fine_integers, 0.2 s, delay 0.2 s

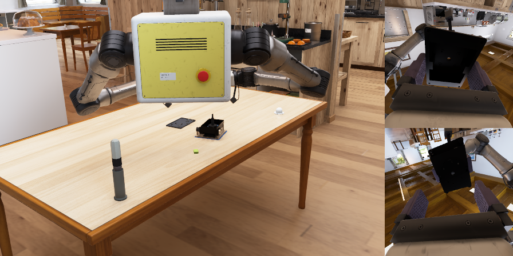R 468 -87 308, 1 100 -9, -100 1 0, 94. L 458 10 292, -3 -100 -8, 99 -4 14, 81. Base. Camera -1323 -92 733, 94 5 -34, 4 -100 -3
46844,-8659,30775,-12704,12734,11589,9400,45810,1003,29185,13559,11472,-10932,8119,0,0,0

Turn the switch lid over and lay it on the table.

47021,-8037,30662,-12110,12116,11982,9400,47013,385,30510,12084,12058,-12077,7124,8,12,-2
